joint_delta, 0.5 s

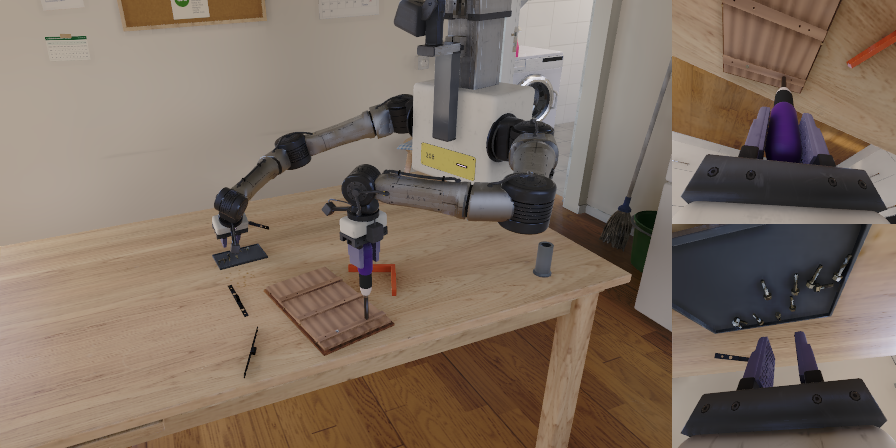R joints 73 34 -83 63 55 -100 -51, 635 -372 45, -8 -49 -87, 99 -17 0, 28. L joints 89 38 -86 95 89 -94 -32, 558 187 189, 0 0 -100, -100 -3 0, 35. Torso joints 409. Base. Camera 1200 984 763, -52 -73 -43, -80 60 -4

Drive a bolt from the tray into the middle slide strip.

R504500488498508507503500 L485500508502488500500467 T505 B500500500
